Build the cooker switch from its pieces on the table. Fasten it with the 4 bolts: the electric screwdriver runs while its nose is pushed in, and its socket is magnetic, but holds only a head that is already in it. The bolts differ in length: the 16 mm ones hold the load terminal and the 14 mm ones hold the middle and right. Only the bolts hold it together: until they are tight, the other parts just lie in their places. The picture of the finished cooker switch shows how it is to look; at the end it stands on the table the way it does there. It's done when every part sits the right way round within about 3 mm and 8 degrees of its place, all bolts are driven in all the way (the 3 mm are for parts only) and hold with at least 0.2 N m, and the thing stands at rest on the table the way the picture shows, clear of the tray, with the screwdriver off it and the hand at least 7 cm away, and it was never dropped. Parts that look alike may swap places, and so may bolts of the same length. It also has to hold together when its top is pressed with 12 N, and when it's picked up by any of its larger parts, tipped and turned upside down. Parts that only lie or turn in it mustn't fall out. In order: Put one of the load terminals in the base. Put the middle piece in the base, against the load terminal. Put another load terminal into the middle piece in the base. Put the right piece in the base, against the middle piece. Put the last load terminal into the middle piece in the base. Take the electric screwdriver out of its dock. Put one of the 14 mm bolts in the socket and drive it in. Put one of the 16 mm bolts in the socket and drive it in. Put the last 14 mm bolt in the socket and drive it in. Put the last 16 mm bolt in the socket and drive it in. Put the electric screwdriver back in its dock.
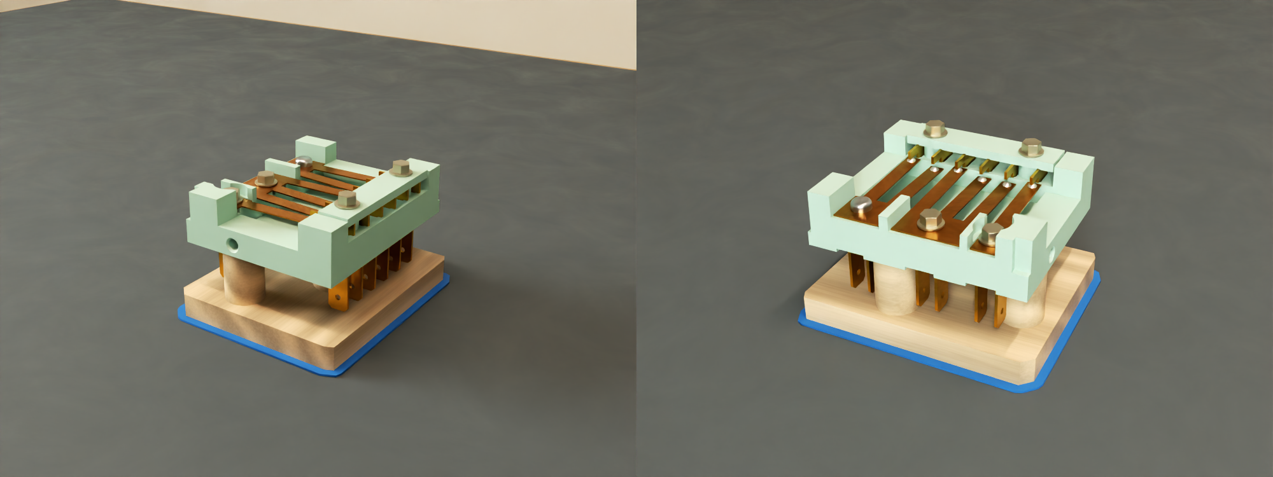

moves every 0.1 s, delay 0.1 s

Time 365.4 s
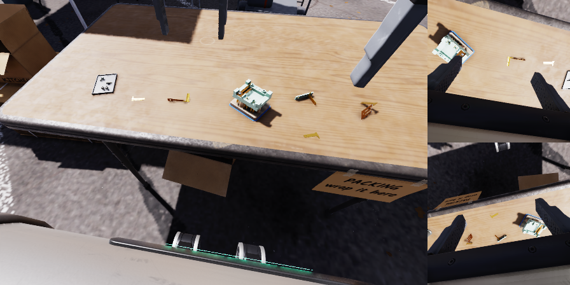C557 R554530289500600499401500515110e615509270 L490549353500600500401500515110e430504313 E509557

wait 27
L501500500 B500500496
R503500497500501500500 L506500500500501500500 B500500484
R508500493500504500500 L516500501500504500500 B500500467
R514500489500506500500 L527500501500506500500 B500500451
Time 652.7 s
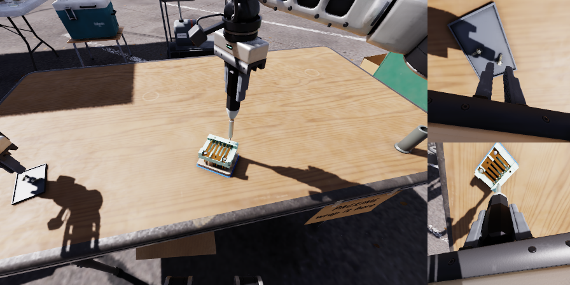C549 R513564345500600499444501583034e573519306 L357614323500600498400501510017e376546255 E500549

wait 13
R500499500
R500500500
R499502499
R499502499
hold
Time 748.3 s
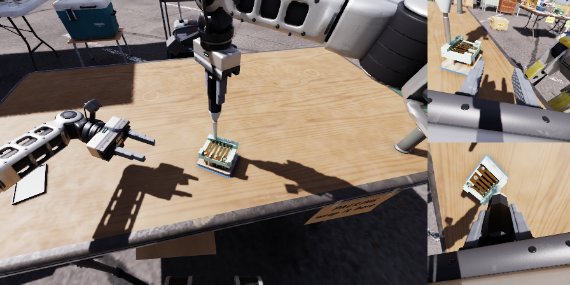C549 R502569350500600500444500583034e560521308 L459593325595518474474501404045e393568270 E500549

R500505500
hold
hold
R500505500
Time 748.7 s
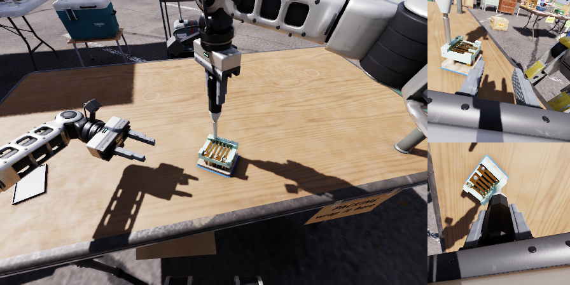C549 R502569350500600500444500583034e561521308 L459592325595518474474501404045e393568270 E500549

hold
hold
R500504501
hold
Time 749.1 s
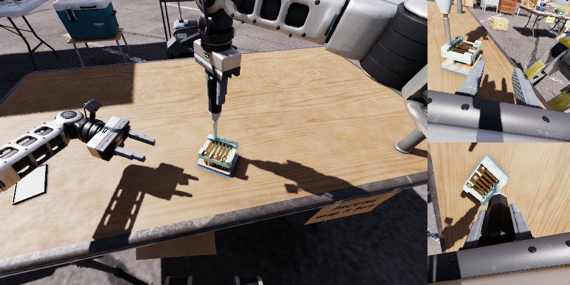C549 R502569350500600500444500583034e561521308 L459592325595518474474501404045e393568270 E500549

R500505500
hold
hold
hold
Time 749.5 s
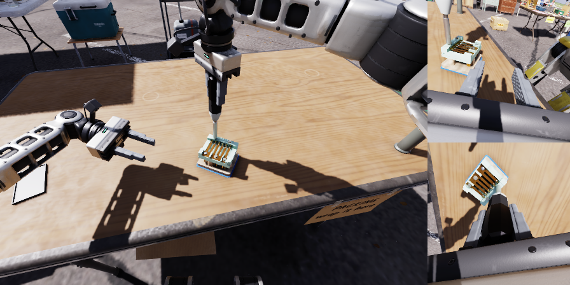C549 R502570350500600500444500583034e561521308 L459592325595518474474501404045e393568270 E500549

hold
hold
hold
R500505500
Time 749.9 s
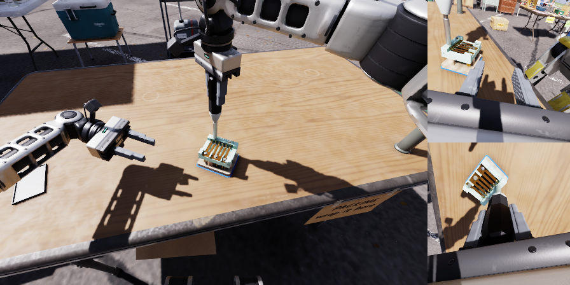C549 R502570350500600500444500583034e561521308 L459592325595518474474501404045e393568270 E500549

hold
hold
hold
R500505501
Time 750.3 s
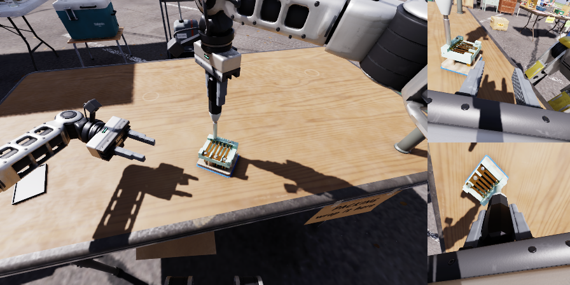C549 R502570349500600500444500583034e561521308 L459592325595518474474501404045e393568270 E500549

hold
hold
hold
hold
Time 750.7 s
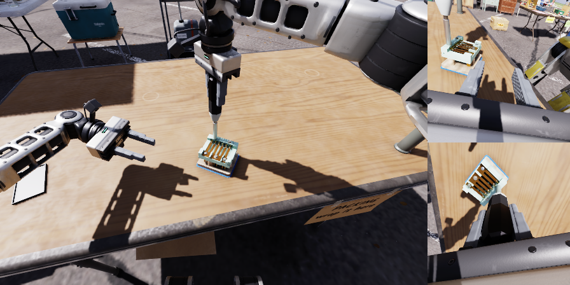C549 R502570350500600500444500583034e561522308 L459592325595518474474501404045e393568270 E500549

hold
R500504500
hold
hold
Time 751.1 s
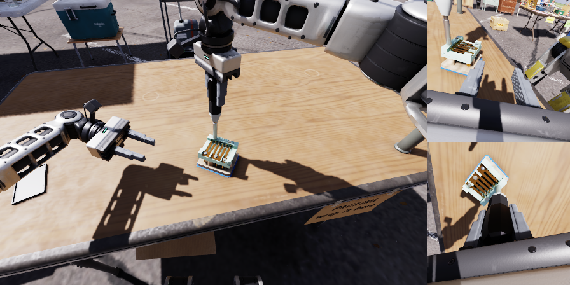C549 R502570350500600500443500582034e561522308 L459592325595518474474501404045e393568270 E500549

hold
hold
hold
hold
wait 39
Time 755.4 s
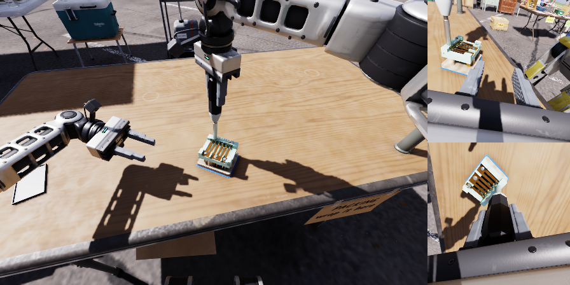C549 R502570350500600500444500583034e561522308 L459592325595518474474501404045e393568270 E500549

hold
hold
hold
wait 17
L500498501
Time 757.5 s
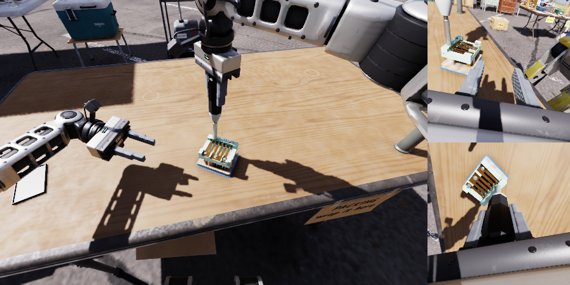C549 R502570350500600500444500583034e561522308 L459592325595518474474501404045e393568270 E500549

R500503500 L499493501
R500500500 L499486501
R500496500 L499479501
R501491500 L499476501
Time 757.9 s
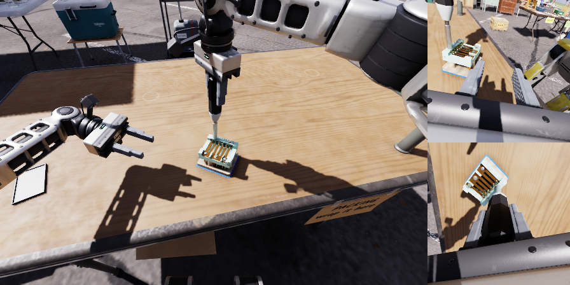C549 R502570349500600500444500583034e561521308 L459588325595518474473501404045e392567270 E500549

R501482500 L500478500
R500475500 L501484499
R500474500
R500477500
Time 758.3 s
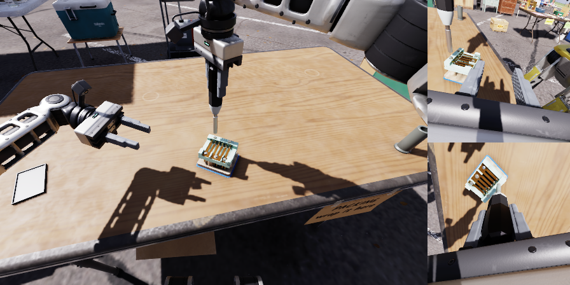C549 R502563350499600500444500583034e561518308 L459580325595518474474501404045e390564269 E500549

R500483500 L500500500
R499490499
hold
hold
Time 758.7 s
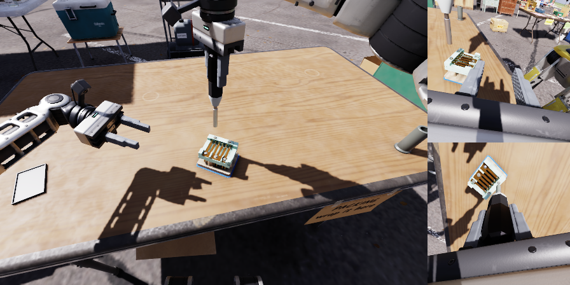C549 R502557349500600500444500583034e560515307 L459580325595518474474501404045e390564269 E500549

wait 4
R501499500 L501500500 B500500496
R505499500500501500500 L504500501500501500500 B500500489
R510499500500502500500 L508500503500502500500 B500500482
R514499500500503500500 L511500504500503500500 B500500474
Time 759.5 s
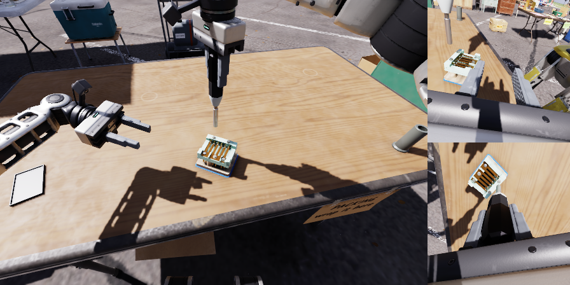C549 R503557349500600500444500583034e560515307 L460580325595518474473501404045e391564270 E500549

R515498499500503500500 L512500504500503500500 B500500467
R515498499500503500500 L513500504500503500500 B500500459
R515499499500504500500 L513500504500503500500 B500500453
R514499499499504500500 L512500504500503500500 B500500447
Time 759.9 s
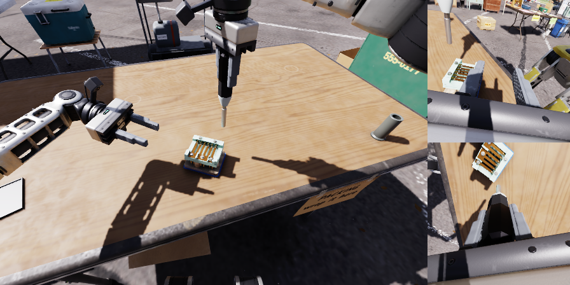C549 R509557349500600500448500586034e566515306 L464580327594517469469501405045e395565274 E500549

R513499498499503500500 L511500504500503500500 B500500441
R512498498500502500500 L511500503500503500500 B500500436
R512499498500502500500 L510500502500503500500 B500500431
R511499499500503500500 L509500502500502500500 B500500427
